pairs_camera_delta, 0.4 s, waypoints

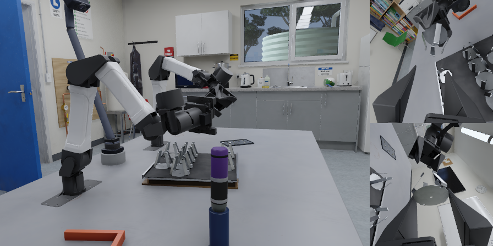R 57 -45 908, 64 -24 73, -6 -96 -26, 64. L 100 -75 1013, 2 55 -83, -63 65 42, 60. Camera 344, -3 -99 -16

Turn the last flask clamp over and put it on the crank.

R: position x=-1 y=-1 z=+1 rotation rx=-0.1 ry=-0.5 rz=-0.3 grip=-3 | L: position x=-26 y=+11 z=-48 rotation rx=-0.1 ry=+0.4 rz=-0.4
